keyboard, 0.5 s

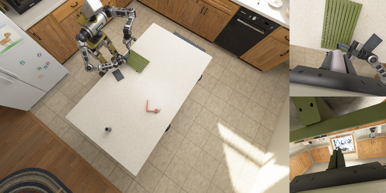R -149 1268 924, 71 10 69, -70 0 72, 2. L -139 1112 930, -1 100 0, -59 -1 -81, 34. Base. Camera 1364, 3 95 30, 100 -4 0

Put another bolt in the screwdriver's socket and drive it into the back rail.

R> x2 L> f5 x10
